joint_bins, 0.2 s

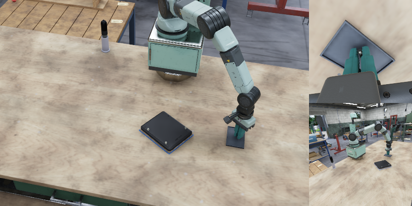R joints -32 67 19 83 -31 35 -74, 398 350 20, 1 1 -100, 64 77 1, 8. Camera 1547 169 1249, -71 -12 -69, -20 98 3

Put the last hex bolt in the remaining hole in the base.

128 128 128 128 128 128 128 64
